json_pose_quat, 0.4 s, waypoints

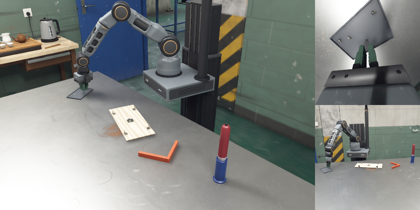R 521 -207 804, 6 -16 -99, -94 -35 0, 9. Base. Camera 825 1337 1477, -40 -79 -47, -89 46 -2
{"arm": {"position": [0.521, -0.207, 0.804], "rotation": [0.050, 0.819, -0.568, 0.071], "gripper": 0.009}, "base": [0.000, 0.000, 0.000]}

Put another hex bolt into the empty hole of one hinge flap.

{"arm": {"position": [0.532, -0.235, 0.790], "rotation": [0.046, 0.841, -0.534, 0.072], "gripper": 0.010}}
